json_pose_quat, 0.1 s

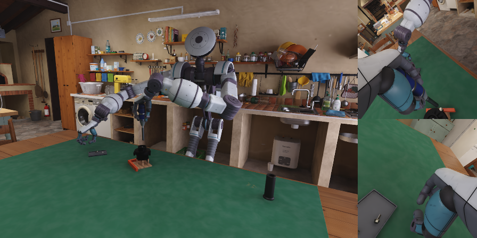R 775 -530 47, 0 0 -100, 86 -50 0, 4, tips 24 40 133, 27 76 135, 8 54 93. L 712 -96 274, -2 -4 -100, 10 99 -4, 27, tips 21 -33 153, 34 -79 154, 9 -81 154. Base. Camera 1669 665 531, -86 -46 -21, -48 88 2
{"right": {"position": [0.775, -0.530, 0.047], "rotation": [0.001, 0.867, 0.499, -0.002], "gripper": 0.004, "thumb": [0.024, 0.040, 0.133], "index": [0.027, 0.076, 0.135], "middle": [0.008, 0.054, 0.093]}, "left": {"position": [0.712, -0.096, 0.274], "rotation": [0.010, -0.051, -0.998, 0.020], "gripper": 0.027, "thumb": [0.021, -0.033, 0.153], "index": [0.034, -0.079, 0.154], "middle": [0.009, -0.081, 0.154]}, "base": [0.000, 0.000, 0.000]}

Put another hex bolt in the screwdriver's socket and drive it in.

{"right": {"position": [0.772, -0.517, 0.046], "rotation": [-0.009, 0.871, 0.491, 0.018], "gripper": 0.000, "thumb": [0.025, 0.046, 0.131], "index": [0.028, 0.071, 0.134], "middle": [0.009, 0.054, 0.090]}, "left": {"position": [0.712, -0.096, 0.276], "gripper": 0.012, "thumb": [0.023, -0.061, 0.145], "index": [0.031, -0.068, 0.150], "middle": [0.008, -0.068, 0.149]}}
